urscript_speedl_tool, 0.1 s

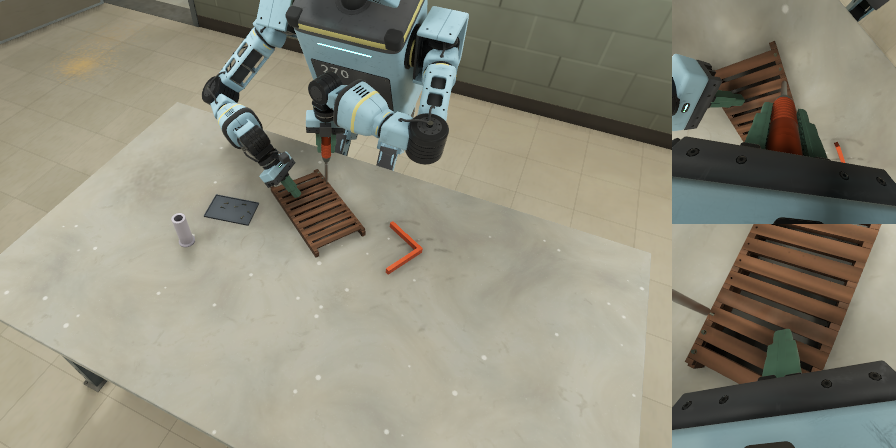R -125 1077 1040, 55 79 -28, -44 -1 -90, 0. L -29 941 1097, -1 100 1, 100 1 -2, 29. Base. Camera 1118, 0 76 65, 100 0 0

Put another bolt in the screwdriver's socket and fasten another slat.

speedl(in_tool([0.000, 0.000, 0.000, 0.00, 0.00, 0.00]), a=5) # right
rq_move(255) # right
speedl(in_tool([-0.001, 0.004, 0.001, 0.00, 0.00, 0.00]), a=5) # left
rq_move(255) # left
set_base([0.000, 0.000, 0.00])
